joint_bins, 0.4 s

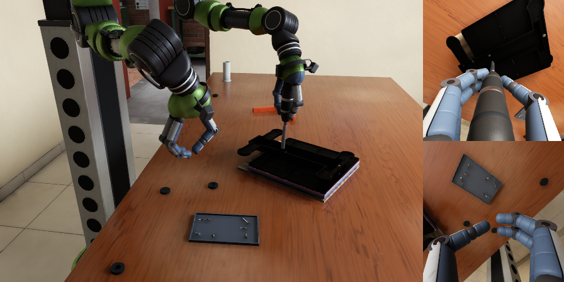R joints 41 -8 104 38 -94 92, 372 -392 172, -2 -5 -100, -65 -76 5, 9, tips 0 -14 130, 12 13 131, -12 13 131. L joints -29 17 73 19 -55 148, 546 -74 169, 0 2 -100, 57 -82 -1, 20, tips 0 19 145, 12 -17 146, -12 -20 146. Torso joints 798. Base. Camera 600 -1011 511, -25 87 -42, 96 27 -2

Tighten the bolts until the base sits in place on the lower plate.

128 128 128 128 128 128 19 128 128 128 128 128 128 128 128 128 128 128 125 129 131 127 10 128 128 128 128 128 127 128 128 128 128 128 128 128
